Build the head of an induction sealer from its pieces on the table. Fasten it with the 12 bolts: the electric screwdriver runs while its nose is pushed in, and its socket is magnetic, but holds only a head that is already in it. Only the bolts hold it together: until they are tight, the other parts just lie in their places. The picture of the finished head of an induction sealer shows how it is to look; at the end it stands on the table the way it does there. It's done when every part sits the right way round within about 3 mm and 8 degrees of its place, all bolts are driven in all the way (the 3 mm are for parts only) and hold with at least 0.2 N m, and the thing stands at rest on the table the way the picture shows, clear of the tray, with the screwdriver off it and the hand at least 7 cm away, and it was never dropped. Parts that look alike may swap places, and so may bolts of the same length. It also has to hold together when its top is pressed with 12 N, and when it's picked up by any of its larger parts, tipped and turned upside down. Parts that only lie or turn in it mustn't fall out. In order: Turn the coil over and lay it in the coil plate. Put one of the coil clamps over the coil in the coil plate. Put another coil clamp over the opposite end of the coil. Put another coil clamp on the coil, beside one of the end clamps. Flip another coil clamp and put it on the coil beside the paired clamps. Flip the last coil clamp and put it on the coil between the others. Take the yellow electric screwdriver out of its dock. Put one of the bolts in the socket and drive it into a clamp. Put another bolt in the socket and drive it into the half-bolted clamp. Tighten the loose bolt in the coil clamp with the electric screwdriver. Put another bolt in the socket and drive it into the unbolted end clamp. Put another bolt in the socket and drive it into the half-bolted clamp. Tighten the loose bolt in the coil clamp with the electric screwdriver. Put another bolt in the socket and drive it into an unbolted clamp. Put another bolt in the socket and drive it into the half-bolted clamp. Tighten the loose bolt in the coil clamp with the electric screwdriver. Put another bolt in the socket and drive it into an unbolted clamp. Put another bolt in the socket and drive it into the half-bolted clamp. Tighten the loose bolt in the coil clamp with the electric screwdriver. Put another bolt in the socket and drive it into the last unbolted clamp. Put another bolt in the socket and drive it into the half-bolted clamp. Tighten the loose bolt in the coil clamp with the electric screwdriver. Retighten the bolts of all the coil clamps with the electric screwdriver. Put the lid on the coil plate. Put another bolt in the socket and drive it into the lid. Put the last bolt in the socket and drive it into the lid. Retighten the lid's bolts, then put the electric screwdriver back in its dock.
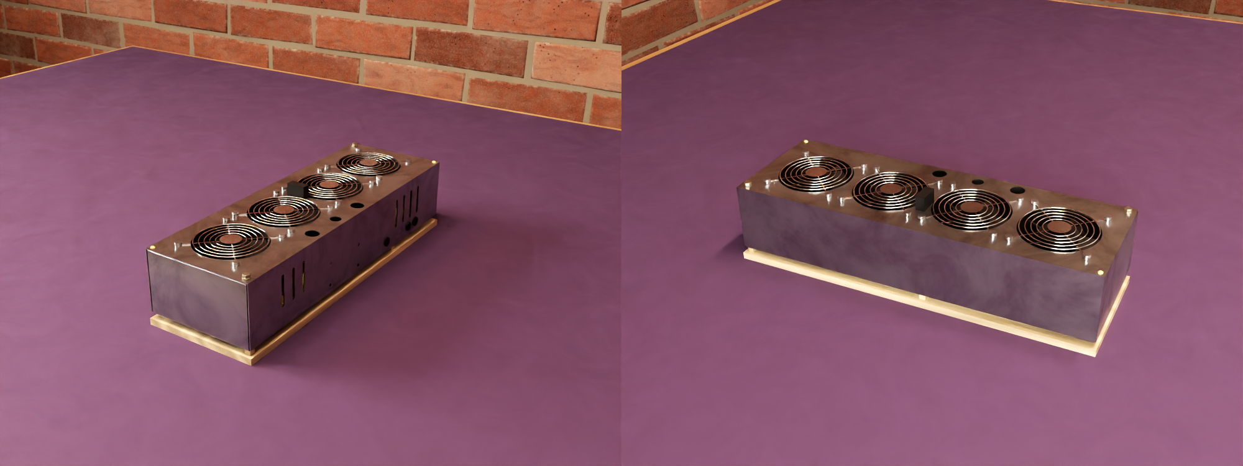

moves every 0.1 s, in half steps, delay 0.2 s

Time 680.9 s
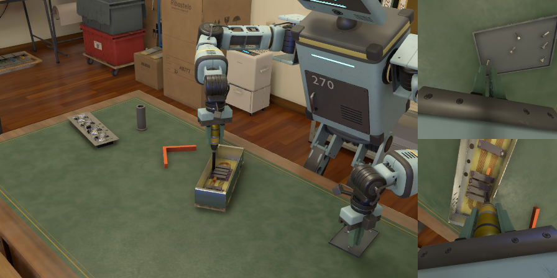C529 R507697600501600497405500470032e501626676 L607724501500600500590500543008e679659528

hold
R500510502
hold
hold
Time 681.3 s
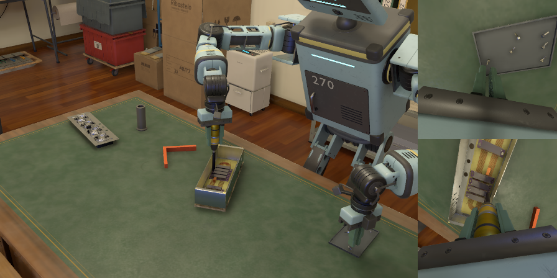C529 R507698599502600497405501470032e501626676 L607724501500600500590500543008e679659528

hold
hold
hold
hold
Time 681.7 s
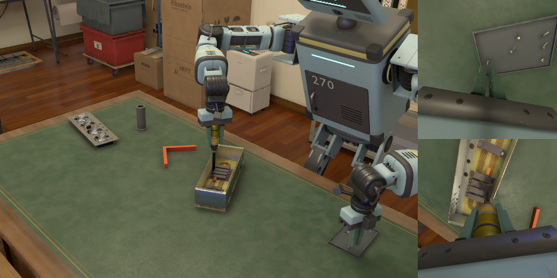C529 R507698599501600497405500469032e501626676 L607724501500600500590500543008e679659528

hold
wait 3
R500506500
R500502500
R500498502
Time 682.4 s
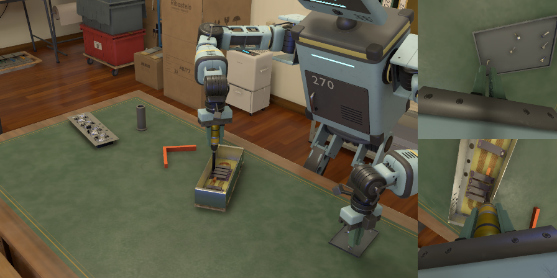C529 R507698599501600497405500470032e501626676 L607724501500600500590500543008e679659528

R500500502
hold
R500510500
R498514500
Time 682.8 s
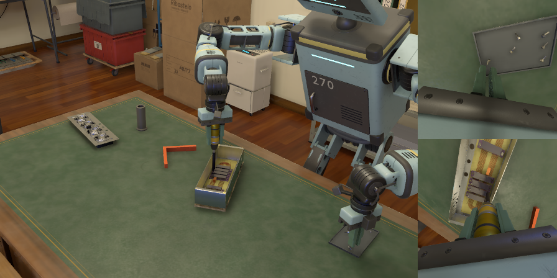C529 R507697600501600497405500470032e501625676 L607724501500600500590500543008e679659528

hold
hold
hold
hold
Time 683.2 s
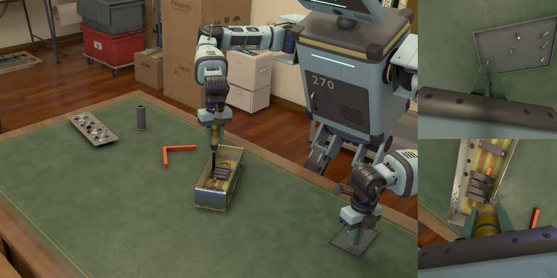C529 R507698599501600497405501470032e501626676 L607724501500600500590500543008e679659528

R500500502
R500496502
hold
hold
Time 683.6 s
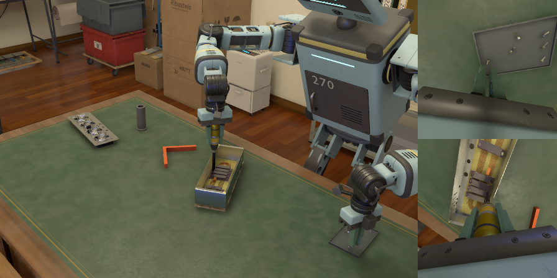C529 R507697600501600497405500470032e501626676 L607724501500600500590500543008e679659528

hold
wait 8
R500500500
R500500500500496500500
R500498500500494500500
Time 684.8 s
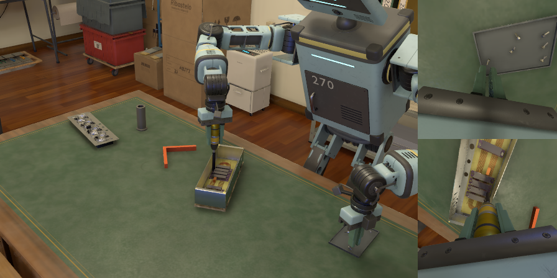C529 R507697600501600497405500470032e501625676 L607724501500600500590500543008e679659528

hold
R500494500
R500488500
R500486500
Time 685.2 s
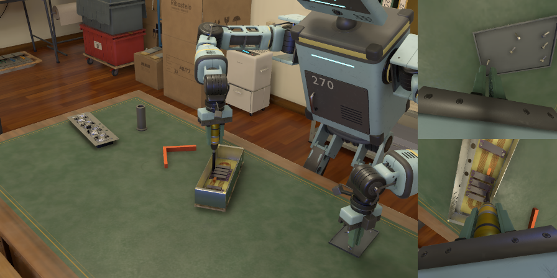C529 R507697600501600497405500467032e501626676 L607724501500600500590500543008e679659528

hold
R500498500
hold
hold
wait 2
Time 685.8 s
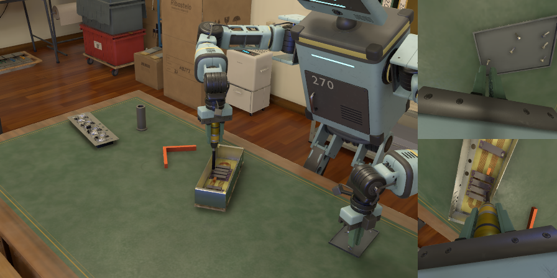C529 R507695600501600497405500467032e501625677 L607724501500600500590500543008e679659528

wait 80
R500494500 L500502500496500500503
R500480500500502500500 L498506502486500497500
R500464500500506500500 L498512506474500496500
R500446502 L497520508466500493500
R500434504 L500524506466500493500
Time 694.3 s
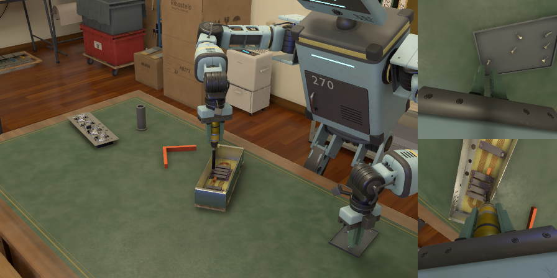C529 R507693600501600497405500468032e501623677 L606725501501600493590502543011e679659528

R500440502 L500522504480500496500
R500454500 L500516502
R500476498e502482498
R500492498 L500506500500500498500e498504498
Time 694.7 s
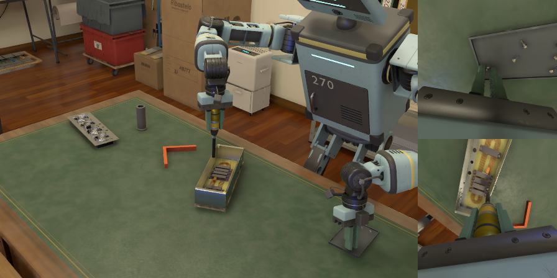C529 R507681600501600497405500470032e501618678 L606729502504597475590507543011e679661529

hold
L500506500500500500497
hold
hold
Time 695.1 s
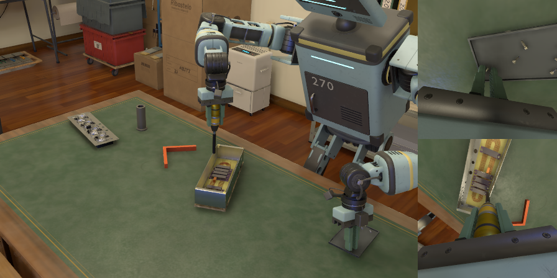C529 R507679600501600496405500470032e502616678 L606729503505597474590506543011e679662528

L498504498500500500497
hold
L498500500
L500498502500500502508
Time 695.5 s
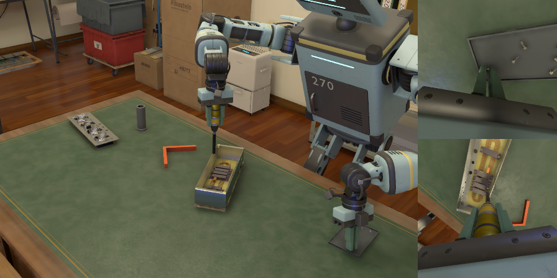C529 R507679600501600497405500470032e502616678 L607729503506596474590506543006e679662528

L502498506
L505498508
L507498511
L507500509
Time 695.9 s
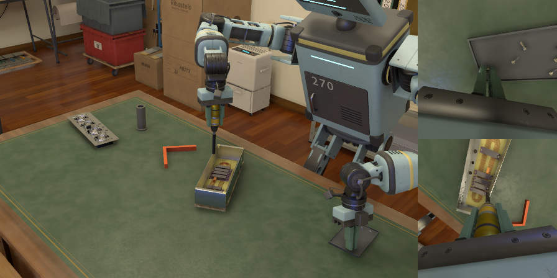C529 R507679600501600497405500470032e502616678 L607729503505596474590507543006e680662528

L504504506
L502506502500500500514
L500504502500500500505
L504504502504500498500
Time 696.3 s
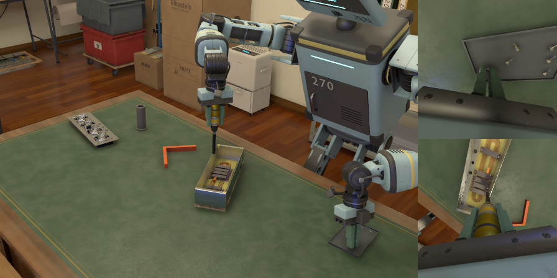C529 R507679600501600497405500470032e502616678 L608729505504596474590507543013e681662529

L506506498518500501500
L503504490530500506500
L505506488534500507500
L505504490529500508500
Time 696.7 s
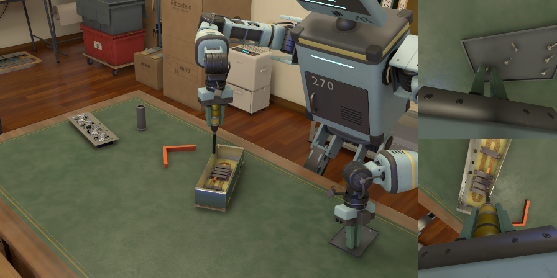C529 R507679600501600497405500470032e502616678 L608730505504598482590504543011e681661528

L504504494518500505500
L502502496
hold
R500498500 L500502500500500500496
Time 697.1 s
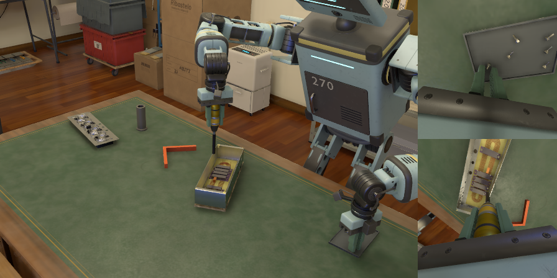C529 R507679600501600497405500470032e502616678 L609730503500600500590500544011e681661528

hold
hold
hold
hold
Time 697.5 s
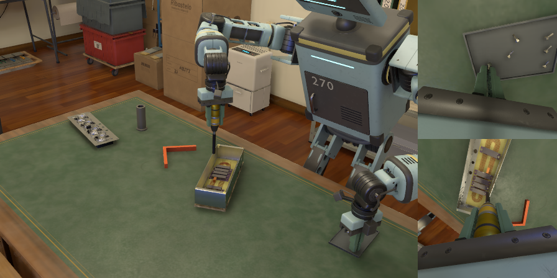C529 R507679600501600497405500470032e502616678 L609730503500600500590500544005e681661528

L498502504
L497502508
L495502510
L495502510
L495504508500500500500
hold
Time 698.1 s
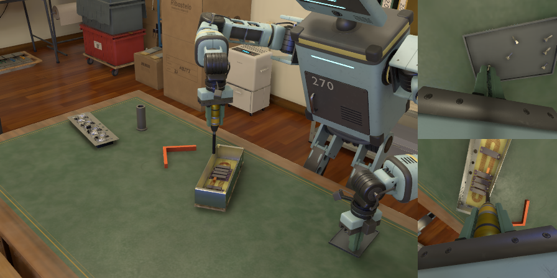C529 R507679600501600497405500470032e502616678 L609730504500600500590500544005e681662528

L498504502500500500495
hold
hold
L500504502
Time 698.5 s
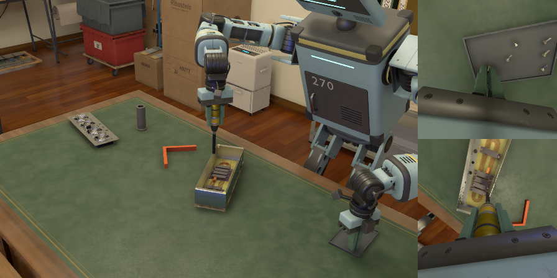C529 R507679600501600497405500470032e502616678 L608730504500600500590500544004e681662528

hold
hold
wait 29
R504498496 L500494500
R513494489 L500478502
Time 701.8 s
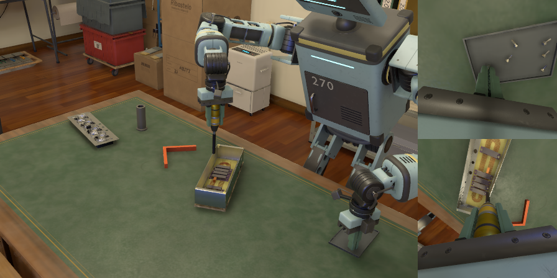C529 R507679600501600497405500470032e502616678 L608730505500600500590500544002e681662529

R530490478 L491466509506500504500
R547484468 L480468523513498509500
R564478455 L463472541523498516500e496494500
R574474446 L445476560534496525500
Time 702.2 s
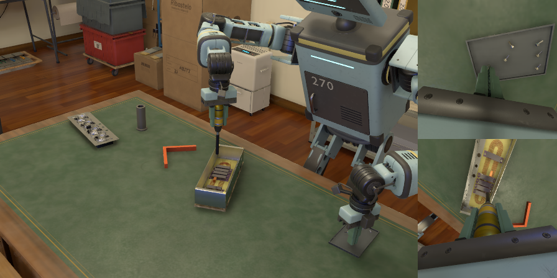C529 R513677596501600497405500470032e503615673 L606725507497600504590501544002e681660528

R581472440 L432476575542494529500
R583474440 L425478584548494532500
R583472442 L421470586550494534500
R582474446 L421468586552494532500
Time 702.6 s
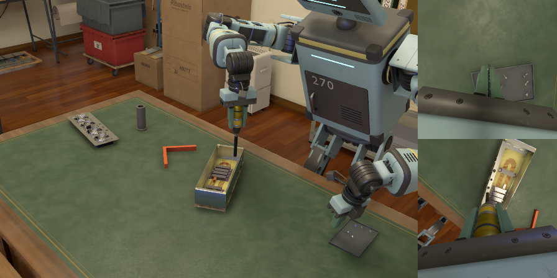C529 R529672583501600497405500470032e510612659 L592719523477592532587505549002e678664529

R582476446 L423466586552494532500e475538516
R582476446 L423466586552496532500
R574480452 L425464586550496532500
R561482459 L427464585552496530500
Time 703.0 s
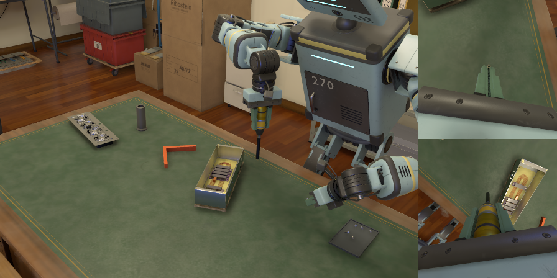C529 R547667570501600497405500470032e520609644 L576712542457565562584505554002e673672533

R544494471 L432466577548496528500
R525512484 L438470569542498525500
R511518493 L452476552532498521500
L469486534521498514500
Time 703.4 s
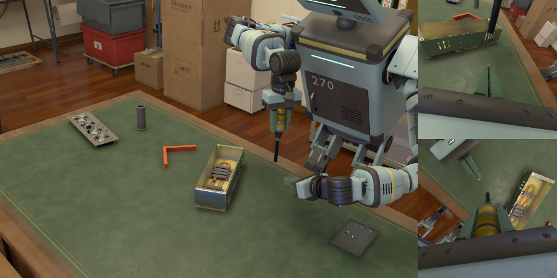C529 R557666564501600497405500470032e527609636 L561704559445530578582501557002e664684541

R502500500 L487492517511498507500
L495496508
hold
hold
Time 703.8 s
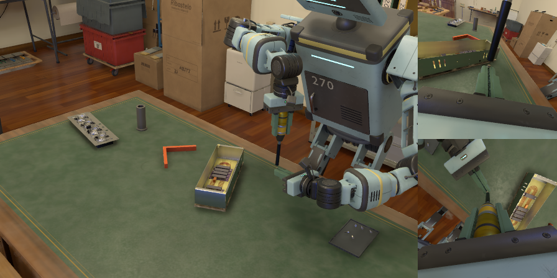C529 R558667563501600497405500470032e527610636 L557702564443517580582501558002e661687545

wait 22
R500500500
R500504500
R500508500
R500508500
R500506500
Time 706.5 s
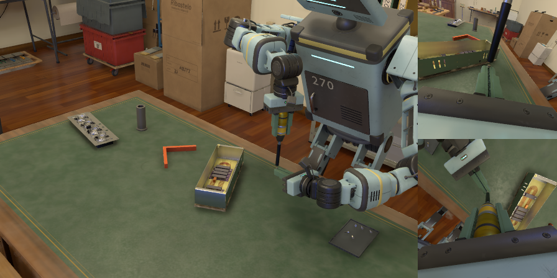C529 R558668563501600497405500470032e527611636 L557702564443518580582501558002e661687545

R502504498
R502504496
R502502498
R502500502
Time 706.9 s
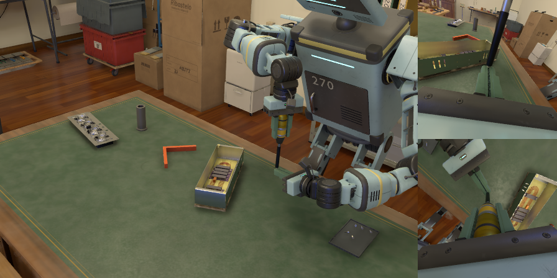C529 R558670563501600497405500470032e527611635 L557702564443518580582501558002e661687545

R498500504
R494500504
hold
R496500498
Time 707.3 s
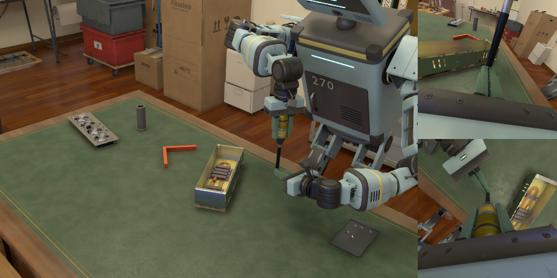C529 R558670563501600496405500470032e527611636 L557702564443518580582501558002e661687545

R502500496
R504500498
L502498500
R500504504
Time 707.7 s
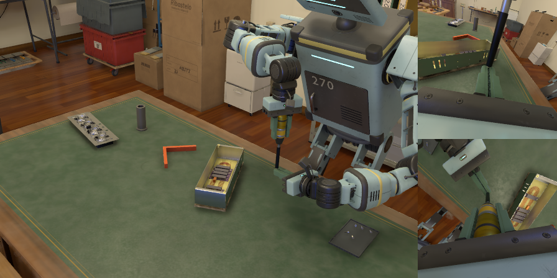C529 R557670563502600497405501470032e527612635 L557702564443518580582501558002e661687545

R498506504
R498508502
R500510500
R500510498
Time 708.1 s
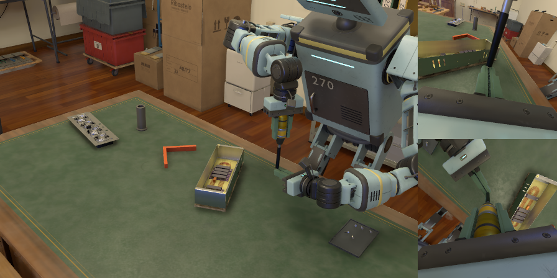C529 R558670563502600496405501470032e526612636 L557703564443518580582500558002e662687545

hold
hold
R500504500
R500500500
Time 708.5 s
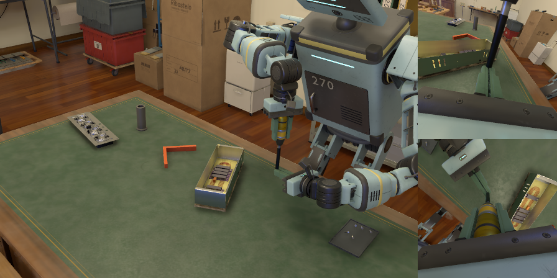C529 R558671563502600497405501470032e527612636 L557702564443518580582500558001e662687545

R500498502
R500498502
hold
R500500500
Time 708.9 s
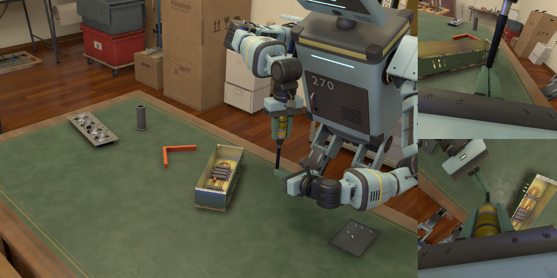C529 R558670563502600496405500470032e527612636 L557702564443518580582501558001e662687545

R500500500
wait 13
L500500500500500500514
L500500500500500500511e500494494
hold
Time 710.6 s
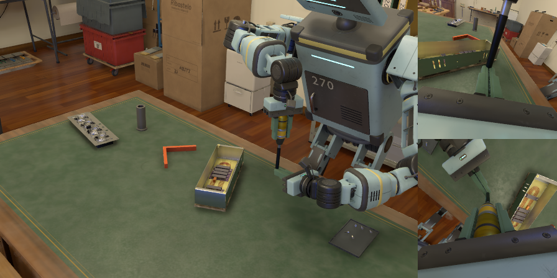C529 R558670563502600496405501470032e527612636 L557702564443518580582501558001e662687545

hold
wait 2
R500496500
R500492500
R500486500
